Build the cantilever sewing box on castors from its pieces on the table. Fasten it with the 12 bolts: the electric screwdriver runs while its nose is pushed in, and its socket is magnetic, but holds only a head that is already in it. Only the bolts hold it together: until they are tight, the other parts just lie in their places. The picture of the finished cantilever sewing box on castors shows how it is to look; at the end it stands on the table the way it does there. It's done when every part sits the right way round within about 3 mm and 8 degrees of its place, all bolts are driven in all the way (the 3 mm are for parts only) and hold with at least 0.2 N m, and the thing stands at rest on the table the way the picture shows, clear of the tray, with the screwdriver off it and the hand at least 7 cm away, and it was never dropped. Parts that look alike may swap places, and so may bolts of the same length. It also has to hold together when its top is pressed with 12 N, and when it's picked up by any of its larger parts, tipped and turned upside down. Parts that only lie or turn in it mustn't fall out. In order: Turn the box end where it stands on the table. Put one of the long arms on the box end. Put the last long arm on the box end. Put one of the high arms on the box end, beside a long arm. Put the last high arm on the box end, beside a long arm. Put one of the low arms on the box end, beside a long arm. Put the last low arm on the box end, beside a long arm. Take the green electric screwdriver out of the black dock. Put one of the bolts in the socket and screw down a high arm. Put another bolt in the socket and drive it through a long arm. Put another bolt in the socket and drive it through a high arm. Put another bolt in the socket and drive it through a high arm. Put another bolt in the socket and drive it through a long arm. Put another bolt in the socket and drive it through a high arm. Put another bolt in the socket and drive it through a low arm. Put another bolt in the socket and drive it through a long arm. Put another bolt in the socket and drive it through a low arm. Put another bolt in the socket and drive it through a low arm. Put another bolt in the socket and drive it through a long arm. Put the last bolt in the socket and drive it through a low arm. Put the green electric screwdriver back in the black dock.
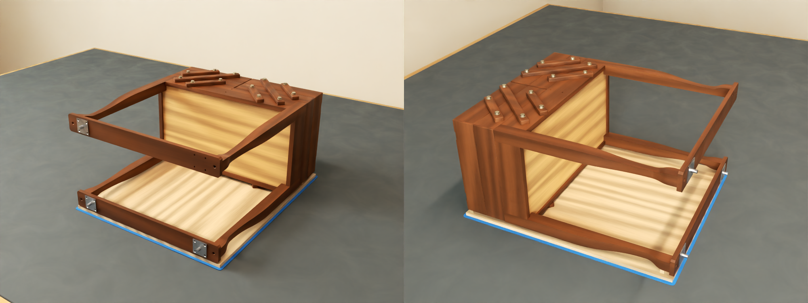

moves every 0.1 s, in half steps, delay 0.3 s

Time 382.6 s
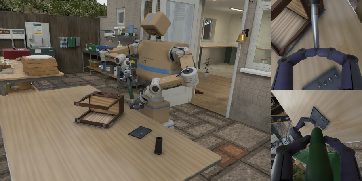C515 R494602616519569430519567572023t500481645i500520646e436546699 L501627592459571557589518541000t500507630i500494631e580555541

Lt500497498i500506496
Ri500459476 Lt500501500i500499500
Lt500503500i500497500
Lt500505500i500495500
Lt500506500i500493500
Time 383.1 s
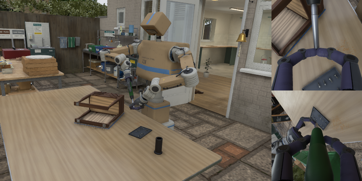C515 R494602616519569431519567572023t500481645i500520646e436546699 L501627592459571557589518541000t500507630i500494631e580555541

Li500495500
hold
hold
R499494504 L504502493497502501500
